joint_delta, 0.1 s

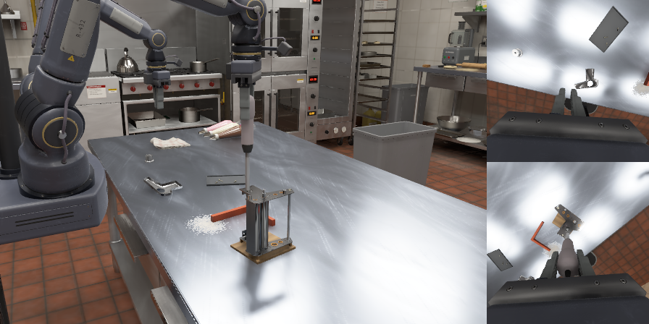R joints -13 20 -18 87 -15 72 40, 475 -279 346, 0 -1 -100, -63 -78 1, 35. L joints 2 18 -10 100 -19 60 7, 434 327 276, 0 0 -100, 17 -99 0, 10. Torso joints 566. Base. Camera 33 -1149 529, 43 86 -30, 89 -45 0

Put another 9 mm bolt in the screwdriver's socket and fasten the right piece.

R503501500504503494497465 L500500500499500501500500 B500500500
